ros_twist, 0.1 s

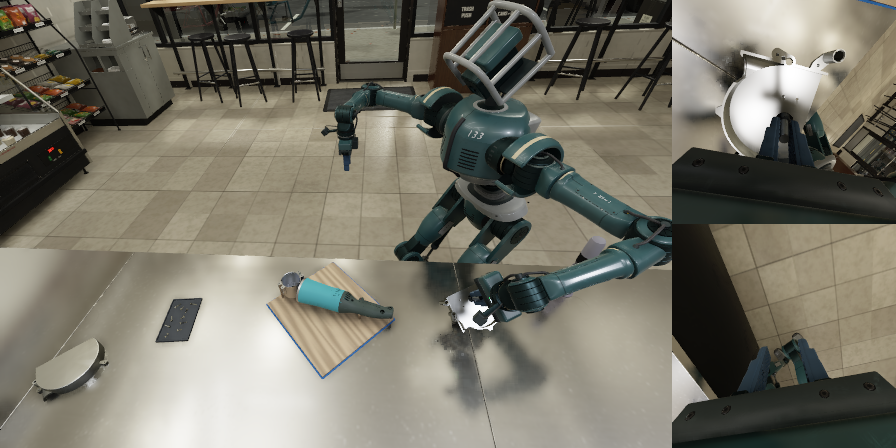R 399 -289 933, -1 0 -100, -49 -87 0, 40. L 320 404 879, -10 -55 -83, 6 -84 55, 13. Base. Camera 821 750 1618, -24 -71 -67, -93 37 -6

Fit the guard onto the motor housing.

right_twist: {linear: {x: 0.000, y: 0.000, z: 0.000}, angular: {x: 0.00, y: 0.00, z: 0.00}}
right_gripper: {position: 0.040}
left_twist: {linear: {x: 0.058, y: -0.104, z: 0.150}, angular: {x: 0.30, y: -0.16, z: -0.20}}
left_gripper: {position: 0.001}
cmd_vel: {linear: {x: 0.000, y: 0.000}, angular: {z: 0.00}}
